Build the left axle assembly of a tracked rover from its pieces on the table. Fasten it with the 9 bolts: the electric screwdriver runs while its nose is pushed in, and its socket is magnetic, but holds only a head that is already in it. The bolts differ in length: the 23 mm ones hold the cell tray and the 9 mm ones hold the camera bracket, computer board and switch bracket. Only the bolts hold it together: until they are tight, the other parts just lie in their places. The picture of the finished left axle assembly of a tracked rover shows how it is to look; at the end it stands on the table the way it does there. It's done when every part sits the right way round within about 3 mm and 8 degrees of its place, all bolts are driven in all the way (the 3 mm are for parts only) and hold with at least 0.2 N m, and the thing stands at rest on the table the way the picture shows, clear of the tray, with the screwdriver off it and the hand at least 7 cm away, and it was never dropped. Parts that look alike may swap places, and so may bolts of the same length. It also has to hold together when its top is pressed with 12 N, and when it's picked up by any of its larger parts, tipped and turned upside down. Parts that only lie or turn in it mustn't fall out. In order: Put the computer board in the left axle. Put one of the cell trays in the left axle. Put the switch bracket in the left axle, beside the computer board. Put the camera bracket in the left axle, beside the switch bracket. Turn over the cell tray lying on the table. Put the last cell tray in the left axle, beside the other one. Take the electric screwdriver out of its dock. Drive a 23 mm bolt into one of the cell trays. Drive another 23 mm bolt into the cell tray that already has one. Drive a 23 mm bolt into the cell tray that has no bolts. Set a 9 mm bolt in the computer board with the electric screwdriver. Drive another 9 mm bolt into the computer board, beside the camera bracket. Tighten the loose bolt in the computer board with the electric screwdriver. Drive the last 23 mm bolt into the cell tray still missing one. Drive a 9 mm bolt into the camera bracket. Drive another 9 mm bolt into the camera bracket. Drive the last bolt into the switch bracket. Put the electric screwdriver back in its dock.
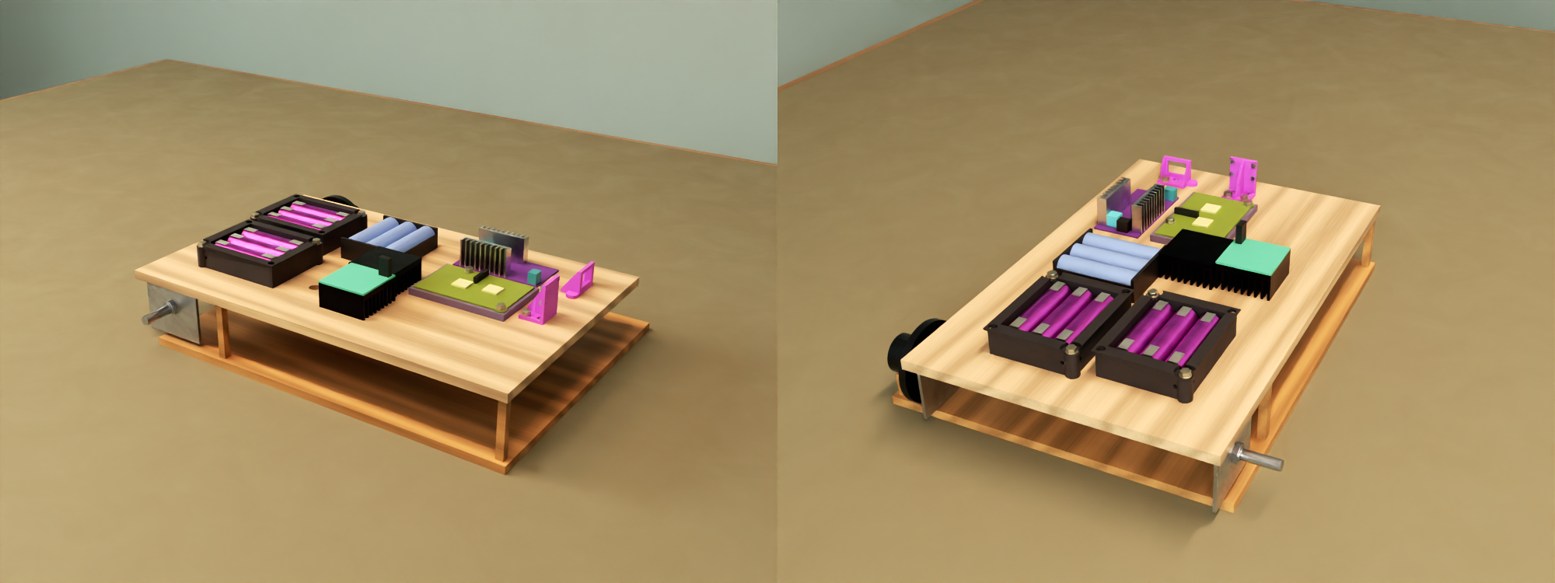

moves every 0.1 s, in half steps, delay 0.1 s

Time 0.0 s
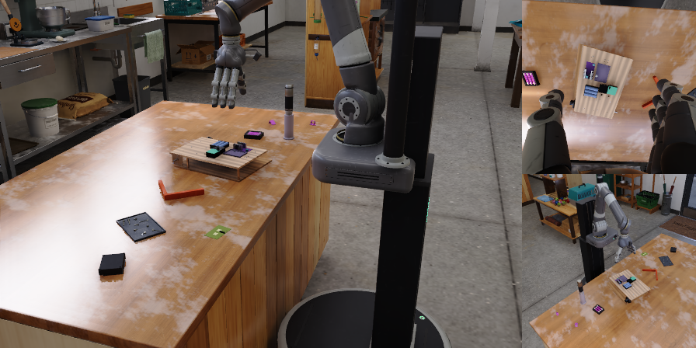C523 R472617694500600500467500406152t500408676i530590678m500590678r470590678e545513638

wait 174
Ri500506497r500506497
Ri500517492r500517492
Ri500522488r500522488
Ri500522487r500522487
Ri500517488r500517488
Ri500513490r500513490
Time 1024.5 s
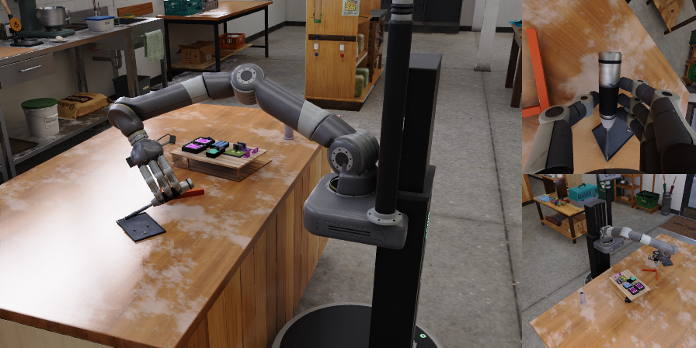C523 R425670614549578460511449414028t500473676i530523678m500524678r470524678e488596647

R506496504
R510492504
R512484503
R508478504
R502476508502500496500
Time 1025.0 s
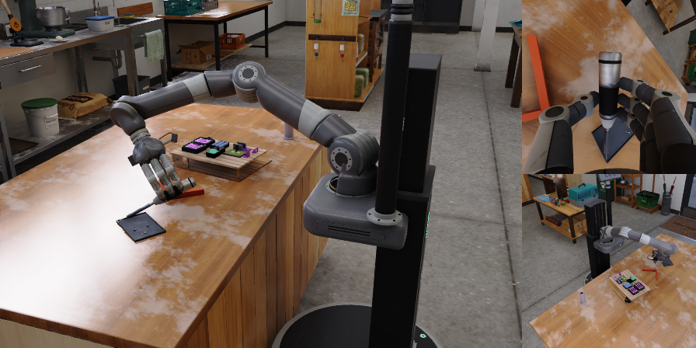C523 R427668614549578460510450414028t500473676i530524678m500524677r470524678e489594648

R491476516504500490500
R481478523505500486500
R481482523505500486500
R485486517506500490500
R490492506504500494500
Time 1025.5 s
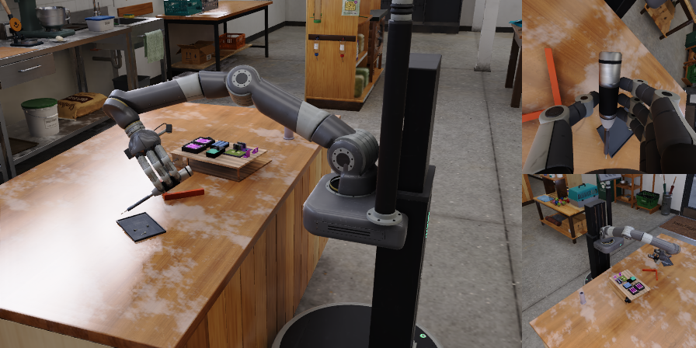C523 R424662619555574463506452413028t500473676i530523678m500524677r470524678e484597641

hold
hold
hold
hold
hold
hold
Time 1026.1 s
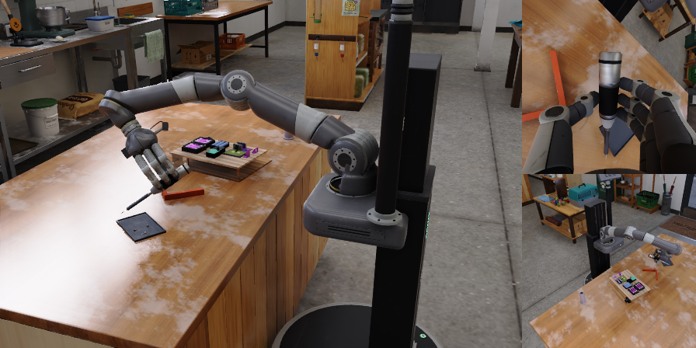C523 R423662620557573464504453412028t500473676i530523678m500524677r470524678e481599638

hold
hold
hold
hold
Ri500485495
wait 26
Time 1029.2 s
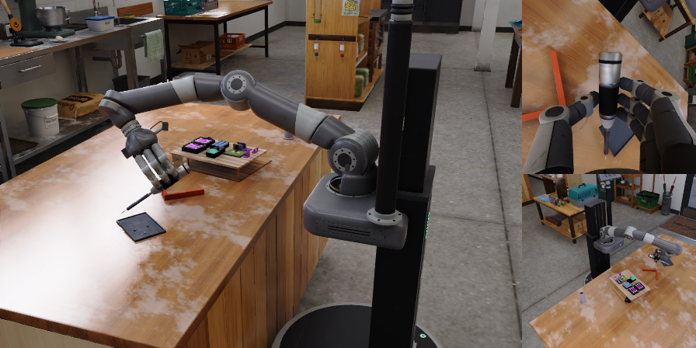C523 R423662620557573464504453412028t500473676i530524678m500524677r470524678e481599638

hold
Rm500487495
hold
hold
hold
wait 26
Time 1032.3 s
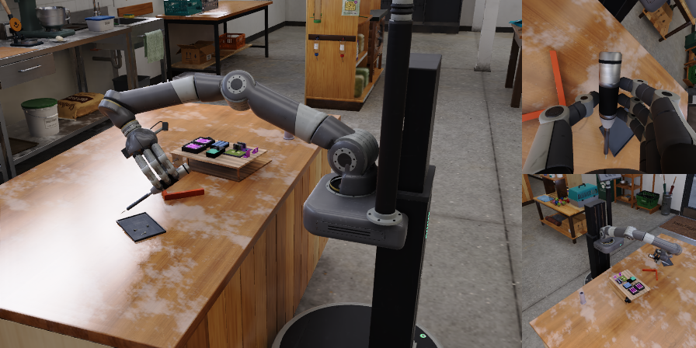C523 R423662620557573464504453412027t500473676i530524678m500524677r470524678e481599638

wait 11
R500494502
R502488502
R502478500
R504470500500504500500
R510466498502512498500
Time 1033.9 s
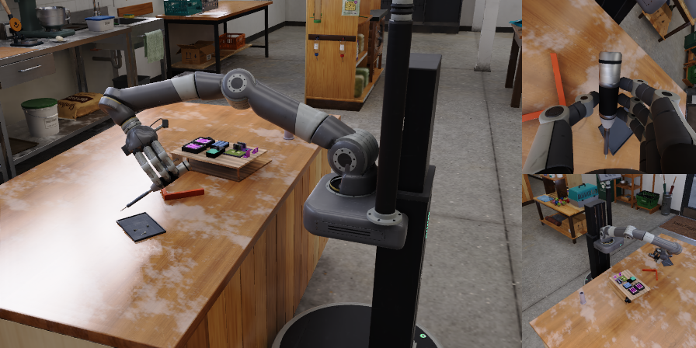C523 R423659620557573464504453412027t500473676i530524678m500524677r470524678e482598638

R518470497504520496500r500484494e530474531
R520476497506528496500
R518478499506534494500
R516480497506536494500
R512482497506536494500m500487496
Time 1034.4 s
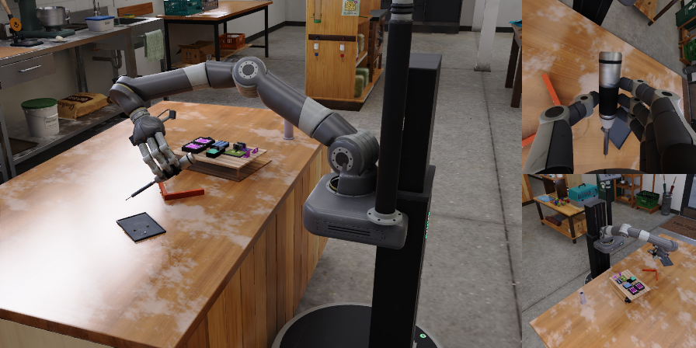C523 R428652619551573454480458411027t500473676i530524678m500524677r470524677e490590645

R508482498504536494500
R504480500504536492500
R502480502504536492500
R498482502504536492500
R494484502502536492500
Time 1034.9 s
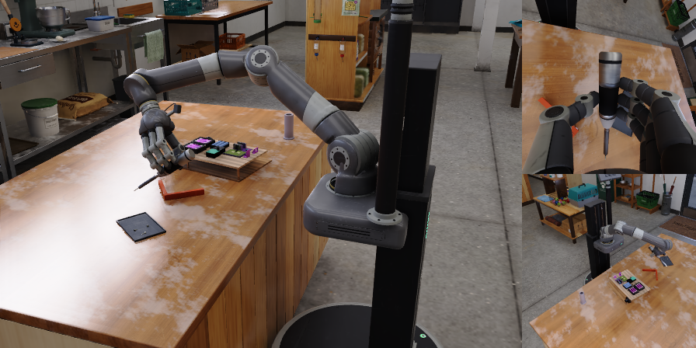C523 R428647618538572442449465422027t500473676i530524678m500524677r470524677e499583651

R490484504502536492500
R488482509502536492500
R484482511500536492500
R483482515498536490500
R481480519498534490500
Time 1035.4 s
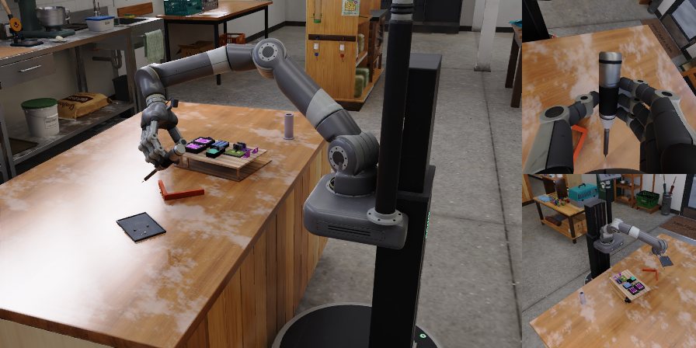C523 R424643620523570432422471444027t500473676i530524678m500524677r470524677e505578653

R479478523496534490500
R477480527494534490500
R476480533494534490500
R476480537492534490500
R478478541490534490500
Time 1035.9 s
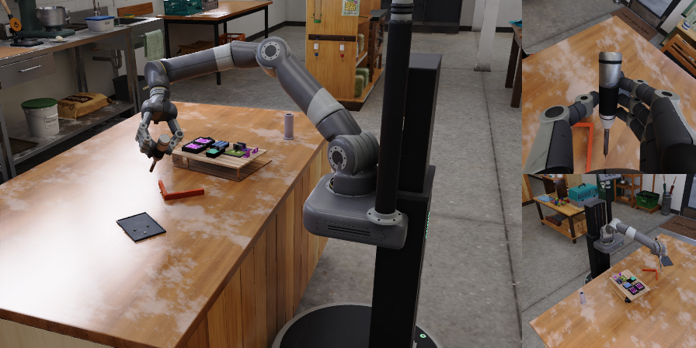C523 R417638627506565424406478474027t500473676i530524678m500524677r470524677e508577655

R478480545490534492500
R478482547488534493500
R478482551486534495500
R479480557486534495500
R483478559484534495500
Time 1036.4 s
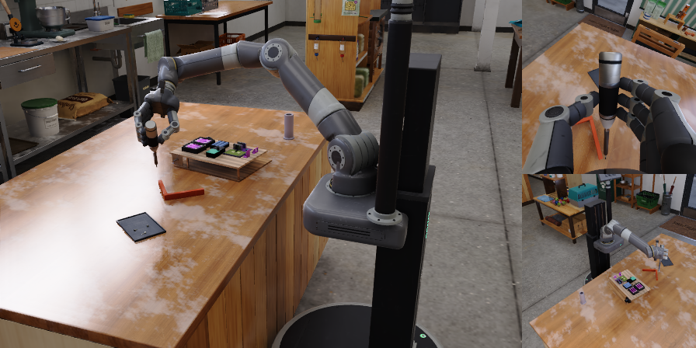C523 R411633641485556419401485507027t500473676i530524678m500524677r470524677e512579660

R487480561484534497500e529506527
R491482566484534499500
R498480574482532501500
R502482580480532503500
R508482588480530503500
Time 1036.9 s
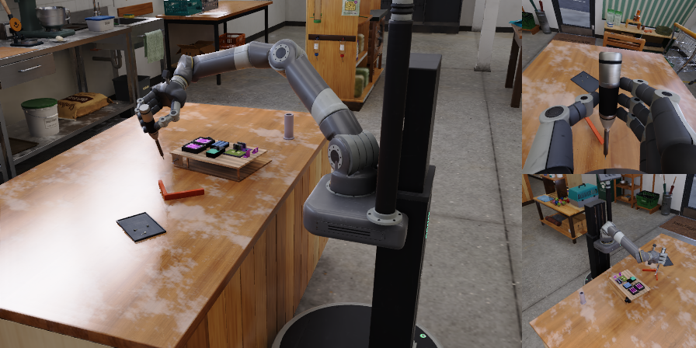C523 R407628659461543419408491539027t500473676i530524678m500524677r470524677e519581666

R514480591478530505500
R521480595478528507500
R529480597478526509500
R531480599479526511500
R531484599481524513500
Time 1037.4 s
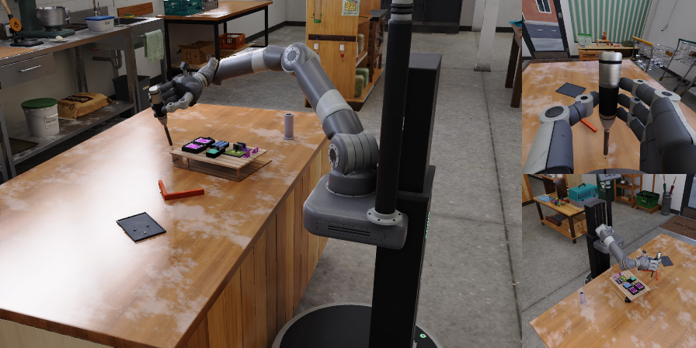C523 R412622686438524425423497563027t500473676i530524678m500524677r470524677e529585675

R535488598481522513500
R536490590481522513500
R538496576483520513500
R533504558487516513500
R520512537492510508500r500485495
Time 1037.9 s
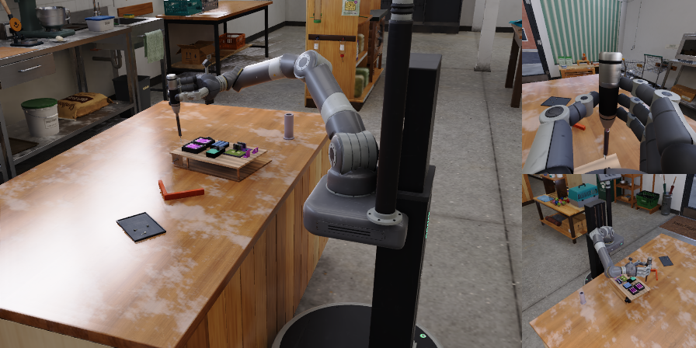C523 R422620711423504437437501578027t500473676i530524678m500524677r470524677e540593683

R509516518
R504510504498502500500
R502506500
hold
R500500498
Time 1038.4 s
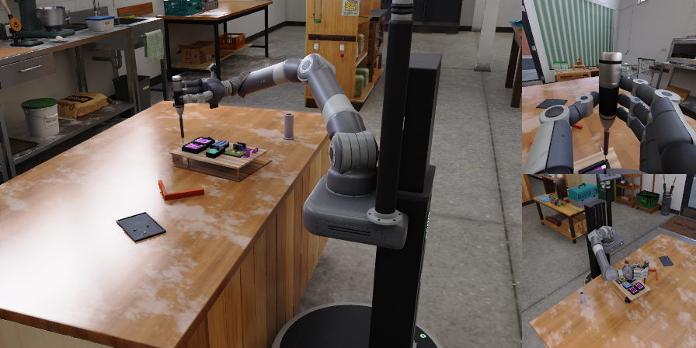C523 R424623715420500440440502580027t500473676i530524678m500524677r470524677e543596685

hold
hold
R500498500
hold
hold
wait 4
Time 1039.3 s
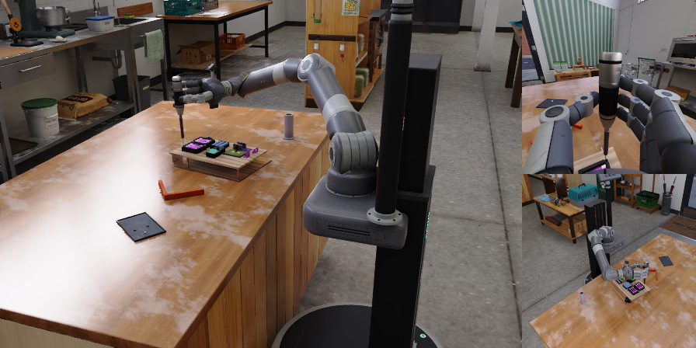C523 R424623714420500440440502580027t500473676i530524678m500524677r470524677e543596685

hold
hold
hold
hold
hold
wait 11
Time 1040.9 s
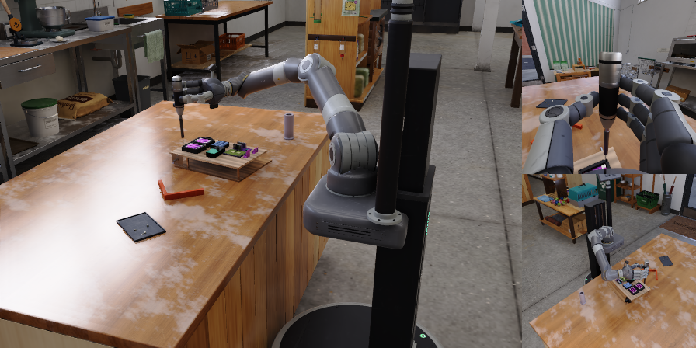C523 R424623714420500440440502580027t500473676i530524678m500524677r470524677e543596685

hold
hold
hold
hold
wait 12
R500500500
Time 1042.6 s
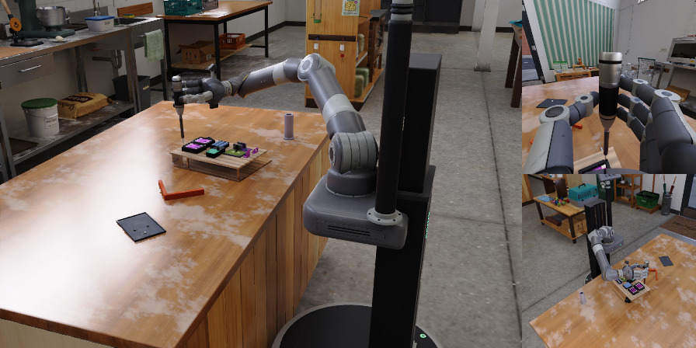C523 R424623714420500440440502580027t500473676i530524678m500524677r470524677e543596685

R496506500
R494512498
R496514498
R498512500
R500510502
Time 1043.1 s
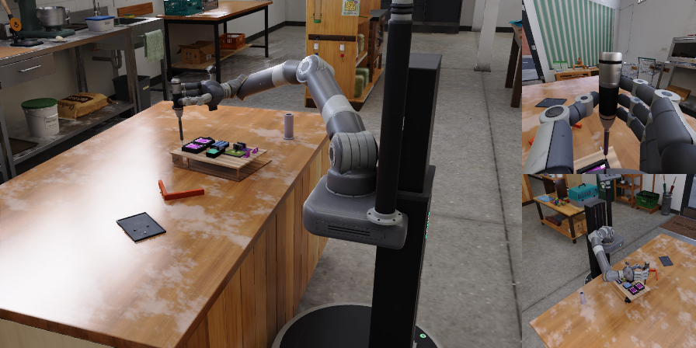C523 R423625714420500440440502580027t500473676i530524678m500524677r470524677e542597685

R500506500
hold
hold
hold
hold
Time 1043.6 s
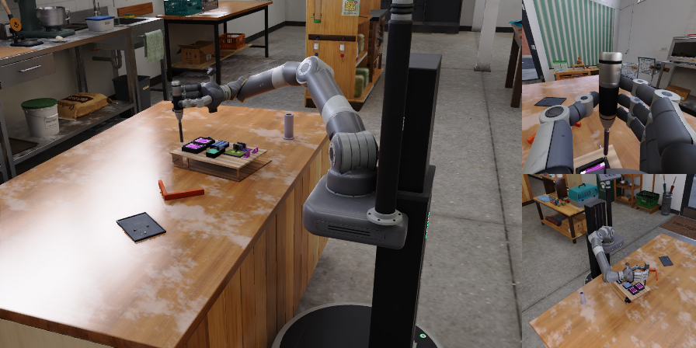C523 R423627715420500440440502580027t500473676i530524678m500524677r470524677e542598686

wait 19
Rm500486495
hold
hold
hold
hold
hold
hold
hold
hold
hold
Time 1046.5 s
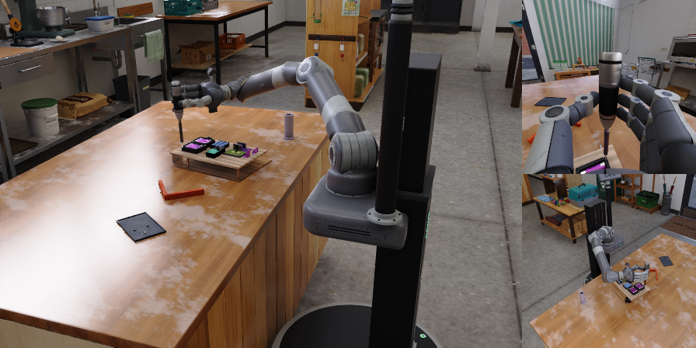C523 R423627715420500440440502580027t500473676i530524678m500524677r470524677e542598686

hold
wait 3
R500502500
R500506500
R500508500
R500506500
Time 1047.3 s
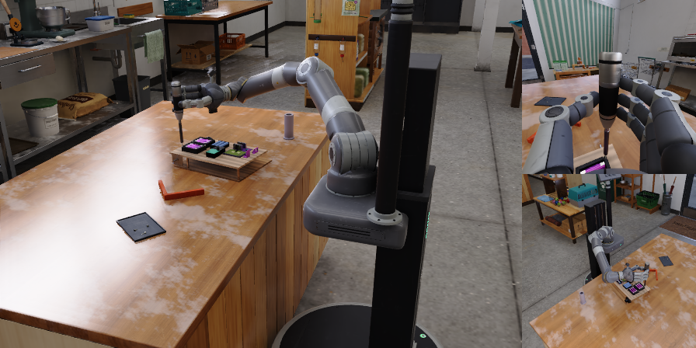C523 R423628715420500440440502580027t500473676i530524678m500524677r470524677e542599686

R500506498
R502508498
R502506498
R500504500
hold
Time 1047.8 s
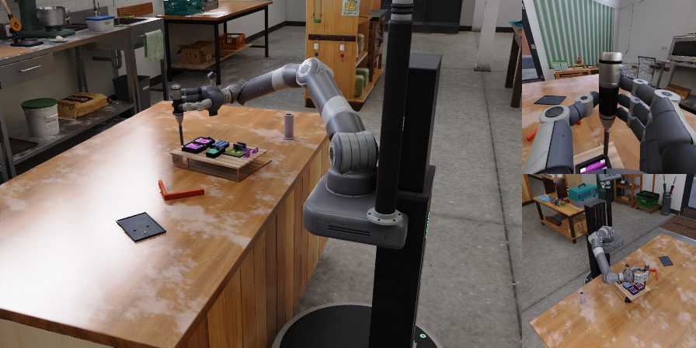C523 R423630714420500440440502580027t500473676i530524678m500524677r470524677e542600686

hold
Rr500486495
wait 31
R500502500
hold
R500504500
R500508500
R500508500
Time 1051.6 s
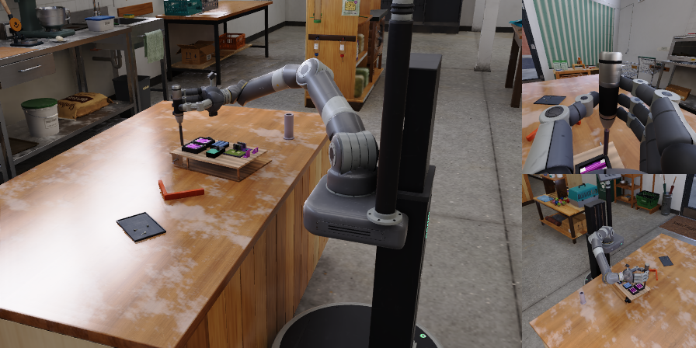C523 R423631714420500440440502580027t500473676i530524678m500524677r470524677e542600686

R500508500
R500508500
hold
hold
hold
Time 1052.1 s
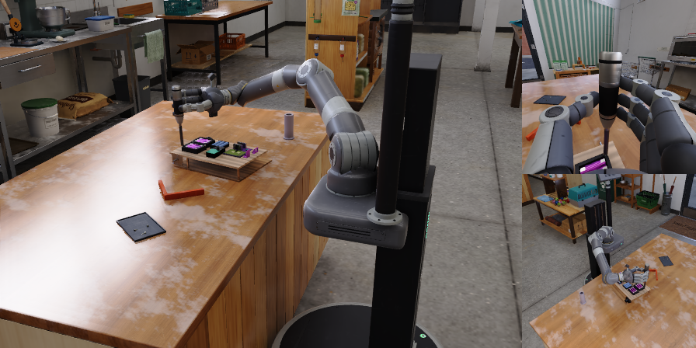C523 R423631714420500440440502580027t500473676i530524678m500524677r470524677e542601686

R500508500
hold
hold
hold
hold
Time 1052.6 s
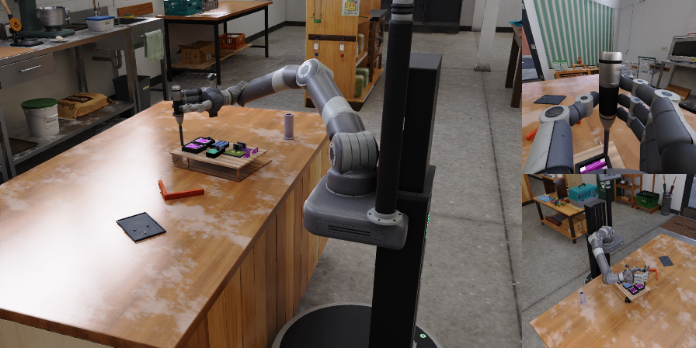C523 R423631714420500440440502580027t500473676i530524678m500524677r470524677e542601687

hold
hold
hold
R500508502
hold
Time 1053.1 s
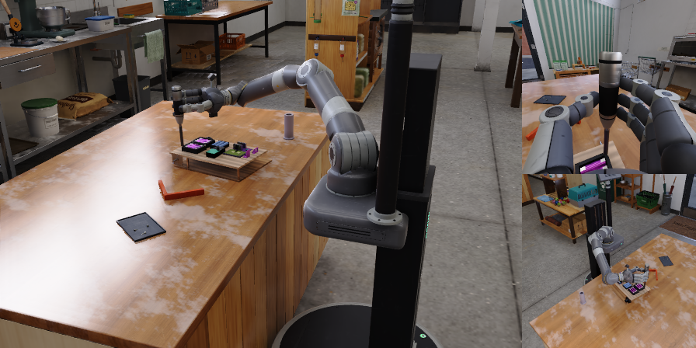C523 R423632714420500440440502580027t500473676i530524678m500524677r470524677e542601687

hold
hold
hold
hold
R498508500
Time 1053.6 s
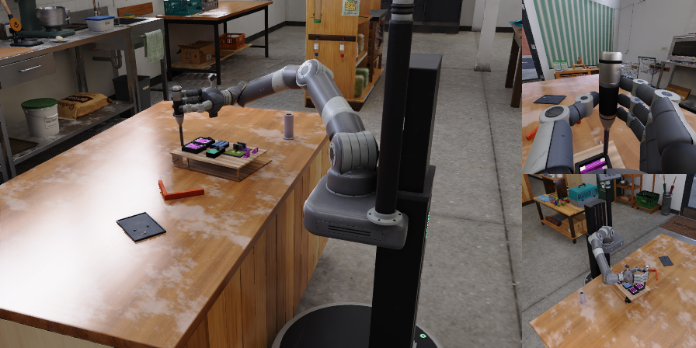C523 R423632715420500440440502580027t500473676i530524678m500524677r470524677e542601687

hold
Rr500486496
hold
R500508500
hold
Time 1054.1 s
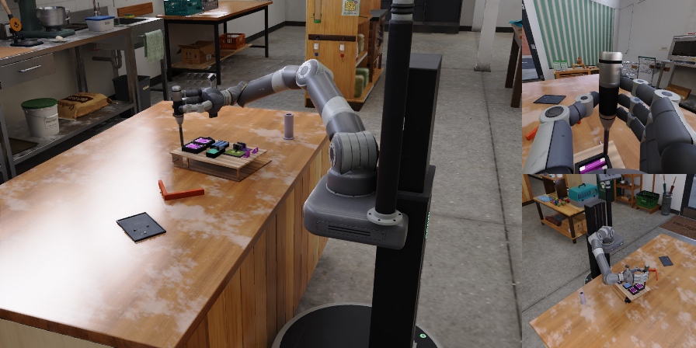C523 R423632715420500440440502580027t500473676i530524678m500524677r470524678e542601687

hold
hold
hold
hold
hold
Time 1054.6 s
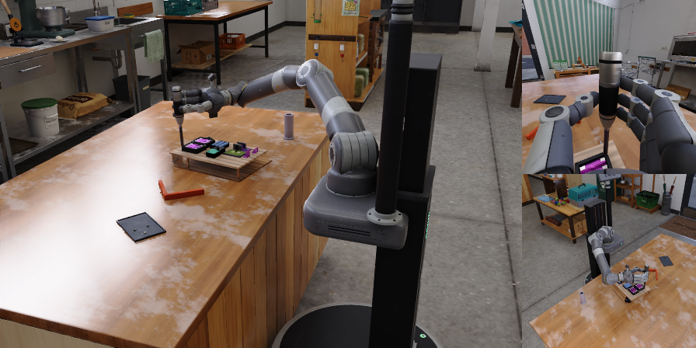C523 R423632715420500440440502580027t500473676i530524678m500524677r470524678e542601687

hold
R500508500
hold
hold
hold
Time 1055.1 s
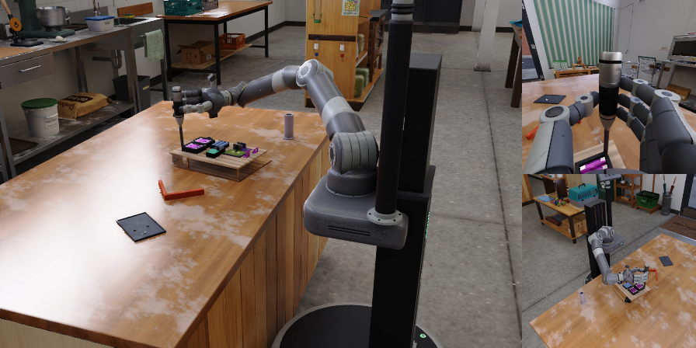C523 R423632715420500440440502580027t500473676i530524678m500524677r470524678e542601687

hold
hold
hold
hold
R498508500
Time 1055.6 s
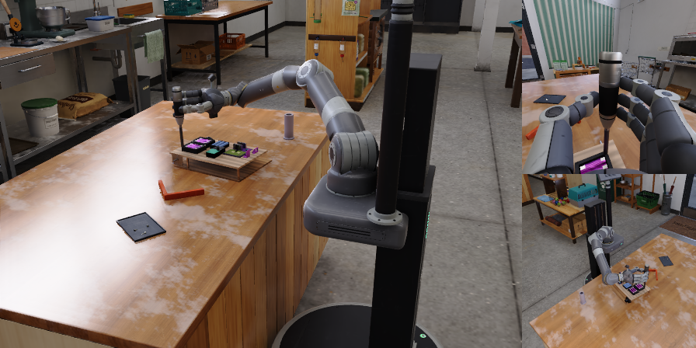C523 R423632715420500440440502580027t500473676i530524678m500524677r470524678e542601687

hold
hold
R500508500
hold
hold
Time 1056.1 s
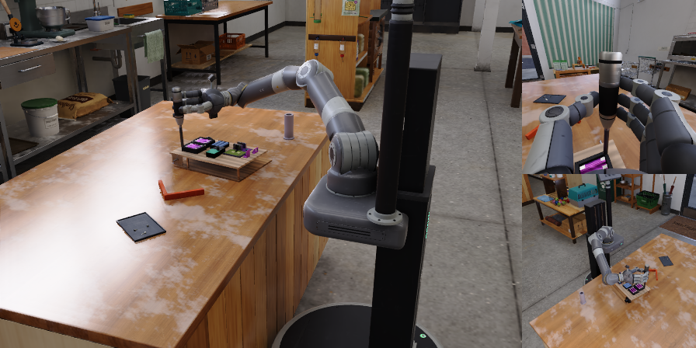C523 R423633714420500440440502580027t500473676i530524678m500524677r470524678e542601687

hold
hold
Rt500525490i500483494m500484494r500484494
hold
hold
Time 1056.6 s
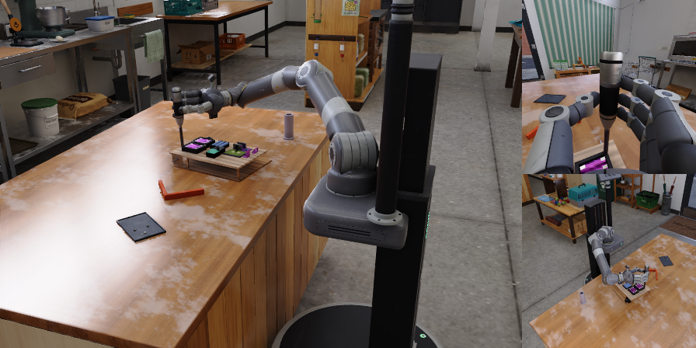C523 R423633714420500439439502580027t500474675i530525678m500525677r470524678e542602687

hold
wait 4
R500502500
R500494500
R500486500
R498480502
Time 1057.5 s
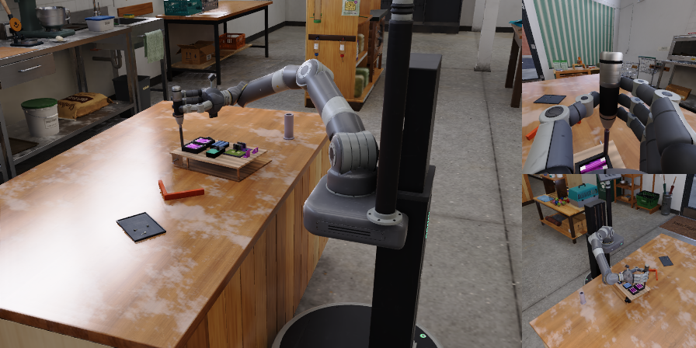C523 R423632714420500440440502580027t500474675i530524678m500525677r470524678e542601687

R498474502
R500478498
R500492498
R500496500
hold
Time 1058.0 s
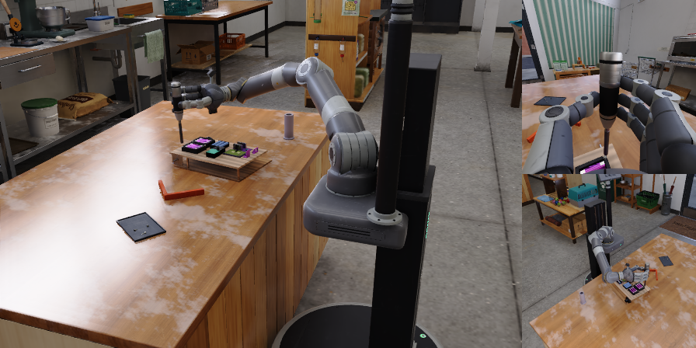C523 R422628715420500440440502580027t500474675i530524678m500525677r470524678e542599686

hold
hold
hold
hold
hold
hold
hold
hold
hold
hold
hold
hold
hold
hold
Rt500525490
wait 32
Rt500525491
hold
hold
Rt500526490
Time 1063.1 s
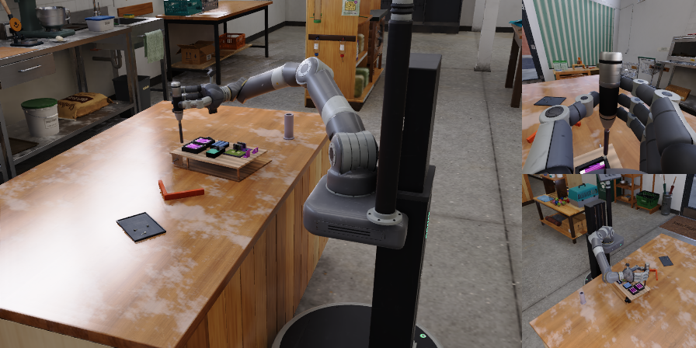C523 R422628715420500440440502580028t500473676i530524678m500524677r470524678e542599686

Rm500486495
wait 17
R502496498
R502490498
R500480496
R497474486504498500500
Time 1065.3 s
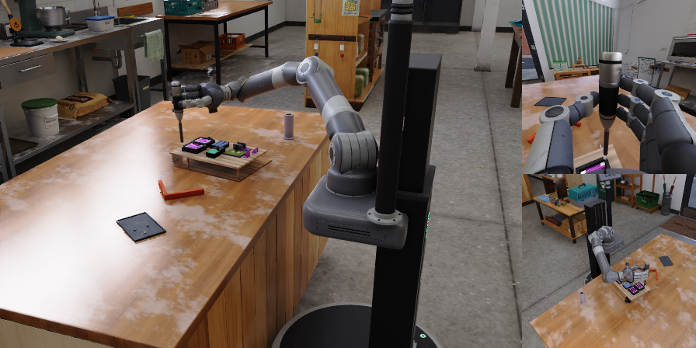C523 R423627714420500440440502580028t500473676i530524678m500524677r470524678e542598686

R494476464508494498500
R493484440510488494500
R490498416514484491500
R487508402516484491500
R487514397518482491500
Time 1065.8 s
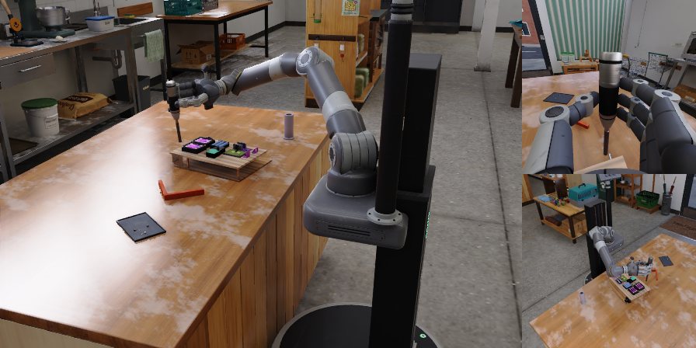C523 R421624699426510433433498574028t500473676i530524678m500524677r470524678e541590681

R489516396520480493500
R493516396520482493500
R495516394520482493500
R497516394520482493500
R495518396518484495500
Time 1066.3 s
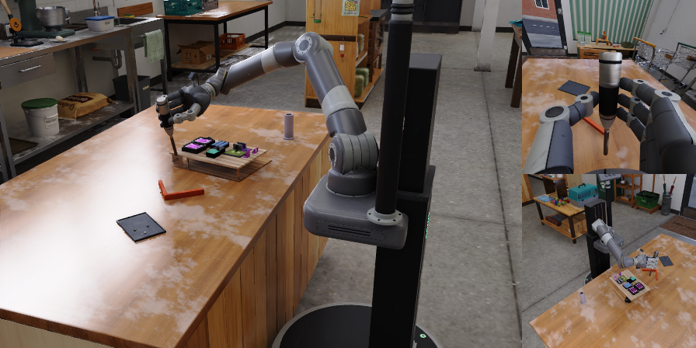C523 R418629670439527425421490560028t500473676i530524678m500524677r470524678e539577672

R497520396518484495500
R499522396520484495500
R499524394520484497500
R501524394520484497500
R503522392520484497500
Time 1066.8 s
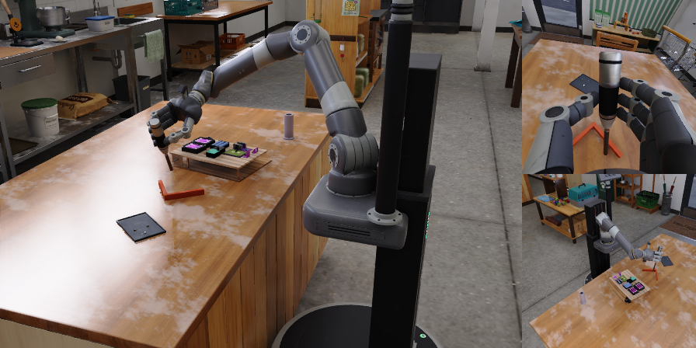C523 R418637640452543424413484546028t500473676i530524678m500524677r470524677e535566661

R505520394520484499500e490470456
R507522396520484499500
R509526397520486501500
R513528397520486501500
R517528397520486501500
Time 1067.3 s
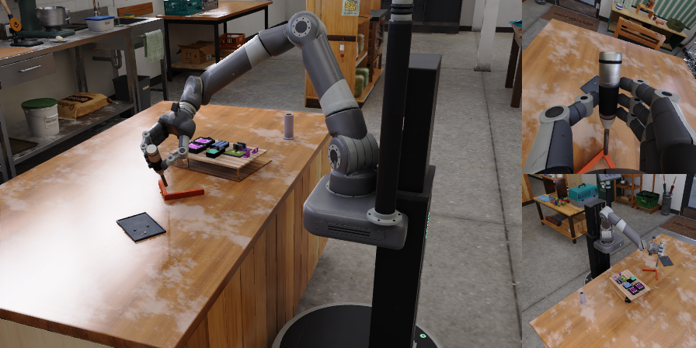C523 R420644611463557427407477529028t500473676i530524678m500524677r470524677e532558649

R517530397520486503500
R517532399520486505500
R517532399520486505500
R517530399520488505500
R519532399520488505500
